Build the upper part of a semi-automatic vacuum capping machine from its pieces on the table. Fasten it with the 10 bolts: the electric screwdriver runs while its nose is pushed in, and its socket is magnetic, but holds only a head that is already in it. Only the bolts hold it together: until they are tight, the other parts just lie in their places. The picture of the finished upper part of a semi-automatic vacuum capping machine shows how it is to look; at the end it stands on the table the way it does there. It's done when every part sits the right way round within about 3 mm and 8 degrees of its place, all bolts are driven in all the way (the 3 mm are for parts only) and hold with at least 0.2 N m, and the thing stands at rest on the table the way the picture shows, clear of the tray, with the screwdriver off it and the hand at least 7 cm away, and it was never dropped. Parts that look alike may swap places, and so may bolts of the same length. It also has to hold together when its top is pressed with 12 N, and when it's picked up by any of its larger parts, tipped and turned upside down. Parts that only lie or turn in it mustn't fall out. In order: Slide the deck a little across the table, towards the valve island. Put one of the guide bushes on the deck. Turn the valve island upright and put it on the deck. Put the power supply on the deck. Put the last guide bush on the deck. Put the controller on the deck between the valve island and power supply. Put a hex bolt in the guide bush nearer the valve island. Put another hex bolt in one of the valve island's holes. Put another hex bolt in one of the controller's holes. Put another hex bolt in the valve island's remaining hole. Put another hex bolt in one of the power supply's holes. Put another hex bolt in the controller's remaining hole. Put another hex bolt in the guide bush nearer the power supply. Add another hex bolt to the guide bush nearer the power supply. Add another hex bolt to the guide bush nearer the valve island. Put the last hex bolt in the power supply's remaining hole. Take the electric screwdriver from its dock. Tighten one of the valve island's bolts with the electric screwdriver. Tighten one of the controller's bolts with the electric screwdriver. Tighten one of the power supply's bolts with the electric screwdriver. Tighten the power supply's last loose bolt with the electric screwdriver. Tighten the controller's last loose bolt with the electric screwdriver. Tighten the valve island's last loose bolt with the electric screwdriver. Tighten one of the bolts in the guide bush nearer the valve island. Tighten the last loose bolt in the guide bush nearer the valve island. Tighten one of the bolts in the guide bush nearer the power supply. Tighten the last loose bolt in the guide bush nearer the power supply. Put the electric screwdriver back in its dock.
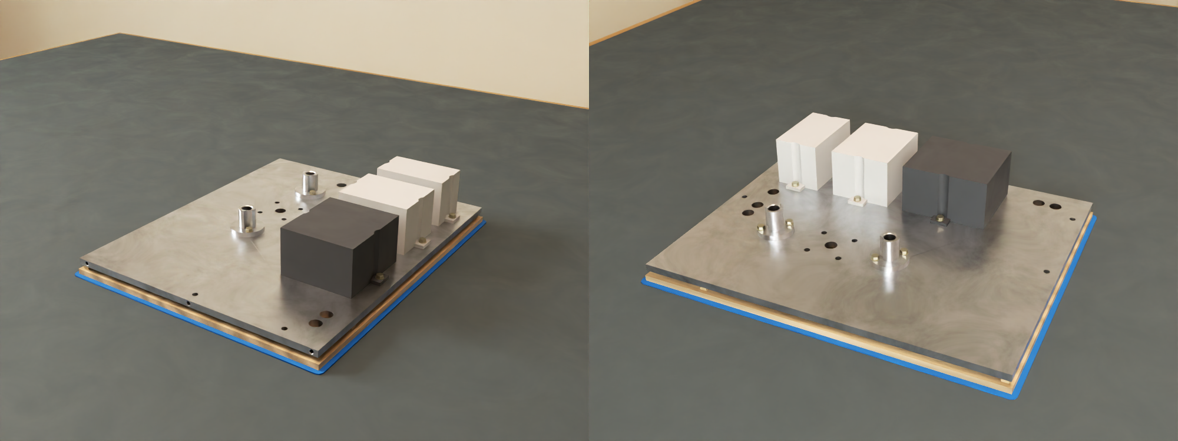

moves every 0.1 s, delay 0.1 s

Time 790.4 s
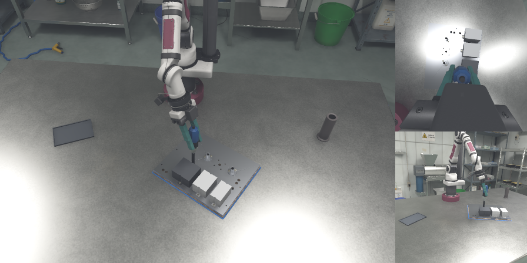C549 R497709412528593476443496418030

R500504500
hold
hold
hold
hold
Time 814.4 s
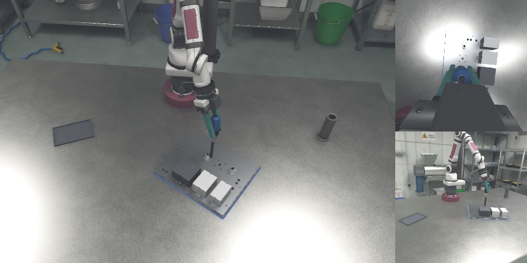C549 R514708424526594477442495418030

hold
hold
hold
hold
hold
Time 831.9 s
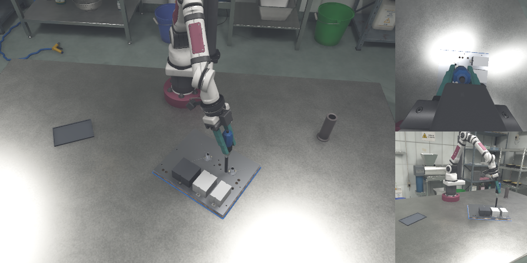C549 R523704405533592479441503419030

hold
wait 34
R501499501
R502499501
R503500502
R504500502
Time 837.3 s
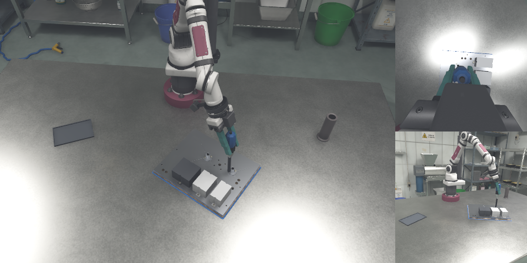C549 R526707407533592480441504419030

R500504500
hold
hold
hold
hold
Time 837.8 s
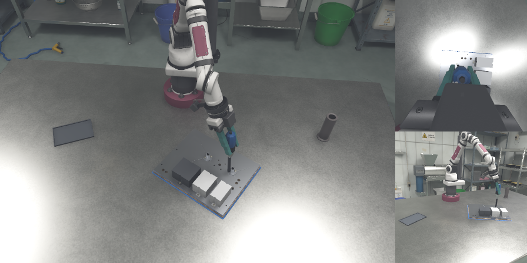C549 R526708407533592480441504419030

hold
R500504500
hold
hold
hold
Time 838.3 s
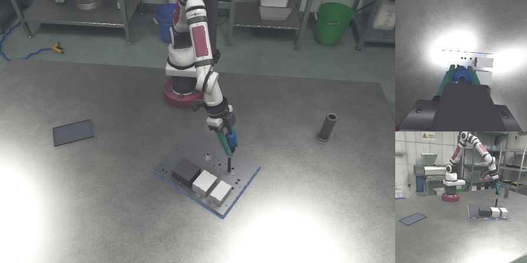C549 R526708407533592480441504419030

hold
hold
hold
hold
hold
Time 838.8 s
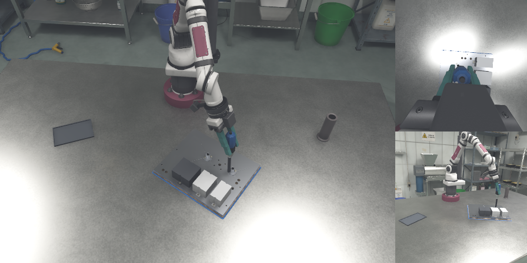C549 R526708407533592480441504419030

hold
R500504500
hold
hold
hold
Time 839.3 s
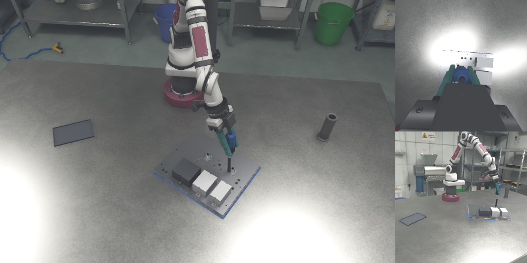C549 R526708407534592480441504419030

R501504500
hold
hold
hold
hold
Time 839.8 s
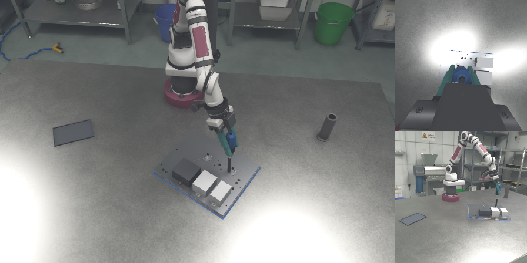C549 R526708407533592480441504419030

R500504500
hold
R500503500
hold
hold
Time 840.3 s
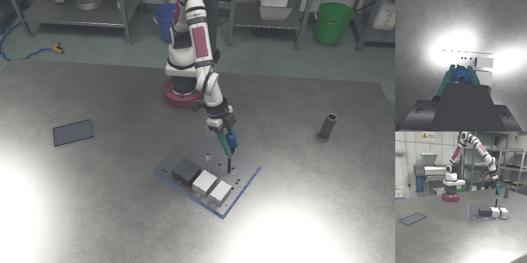C549 R526708407533592480441504419030

hold
hold
hold
hold
hold
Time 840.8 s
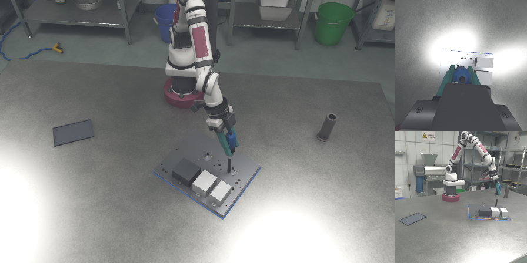C549 R526708407533592480441504419030

hold
hold
hold
hold
hold
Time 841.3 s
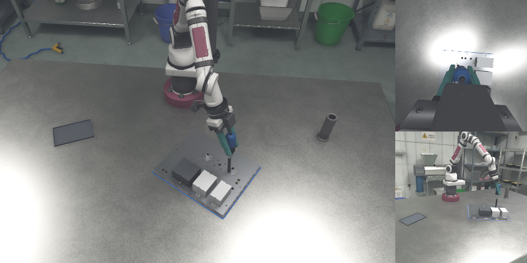C549 R526708407533592480441504419030

hold
hold
hold
hold
hold
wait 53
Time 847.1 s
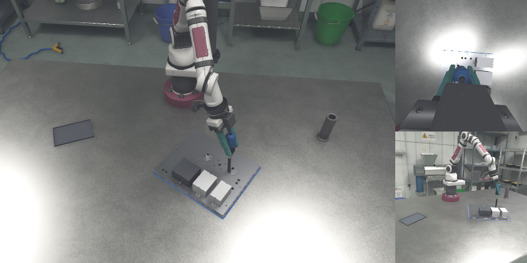C549 R526708407533592480441504419030

hold
hold
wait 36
R500502500
R500501500
R499498500
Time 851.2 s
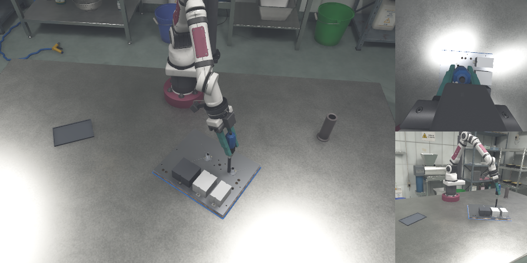C549 R526708407533592480441504419030

R499493500
R499490499
R497486498
R499484498
R502483499
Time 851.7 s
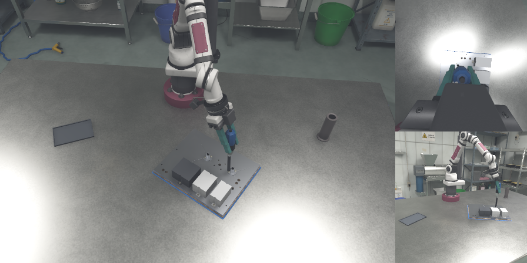C549 R525702406533592480441504419030

R510482503
R521482509
R532485515
R541487519500500500500
R546488521
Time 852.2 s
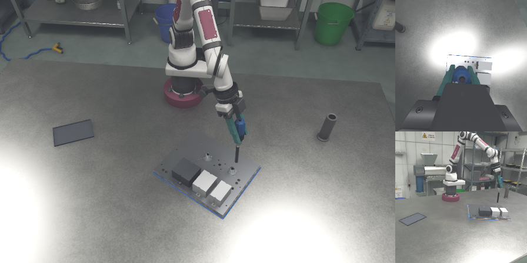C549 R538694412532592480441503420030

R548488521500499500500
R548488521500499500500
R547490521
R546490521
R546489521500500500500
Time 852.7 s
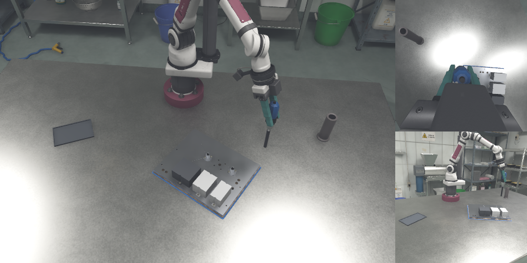C549 R561689423531593479441502419030

R546489521
R547489521
R547489522
R547489522500499500500
R546488522
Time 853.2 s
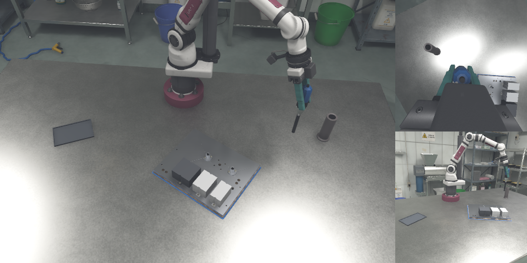C549 R589682436530593479441501419030

R547487523
R547489522499500499500
R546491520
R540495518
R534500515500499499500
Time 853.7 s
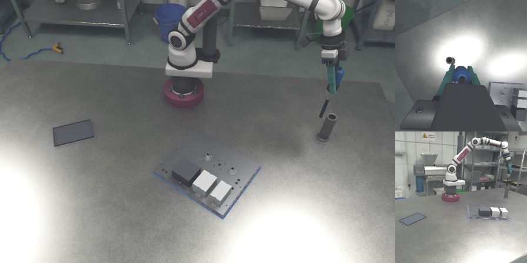C549 R611677447529593478441500419030

R525509511
R515520507
R507529503500500500500
R502535500
R500538499
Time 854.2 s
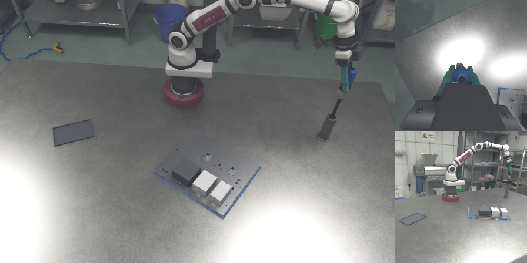C549 R621689451530593478441500419030

R499537499
R499534500
R499531500
R499524500
R499515500
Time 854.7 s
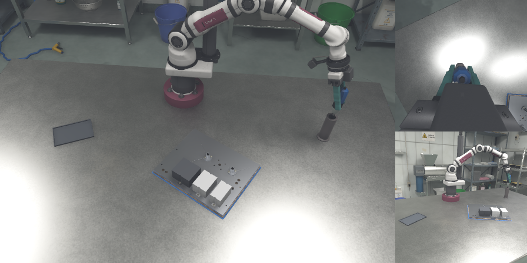C549 R621706451530593478441500419030

R500509500
R500506500
R500504500
R500503500500500500528
R500503500
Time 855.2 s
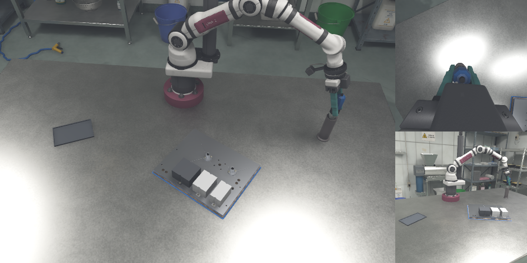C549 R621711451530593479441500419030

hold
hold
hold
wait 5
R500499500
R500495499
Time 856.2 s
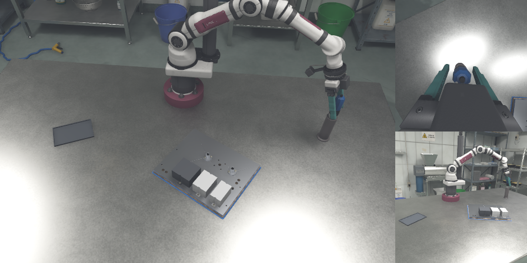C549 R621711451530593479441500419058

R500490499
R500481500
R500472501
R499465501
R499461500
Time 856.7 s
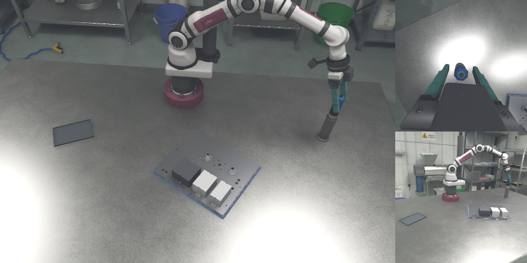C549 R620698451530593478441500419058

R500464500
R500469500
R500478500
R500487500
R500494500
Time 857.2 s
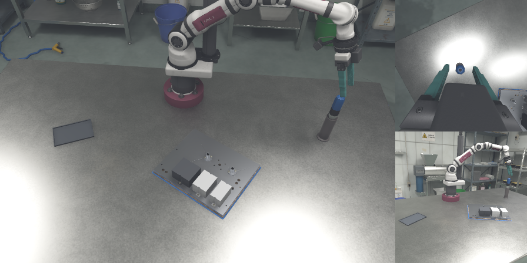C549 R620684451530593478441500419058

hold
hold
hold
hold
hold
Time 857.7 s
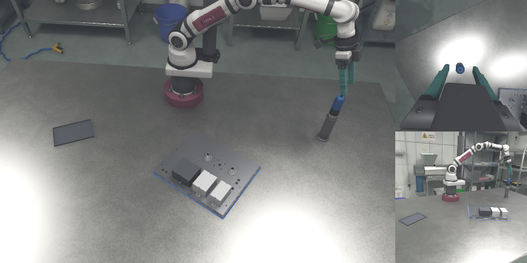C549 R620683451529593478441500419058

hold
hold
hold
hold
hold
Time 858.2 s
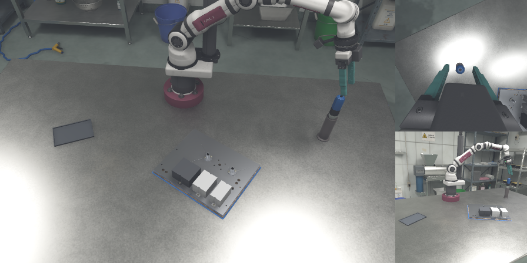C549 R620683451529593478441500419058

done
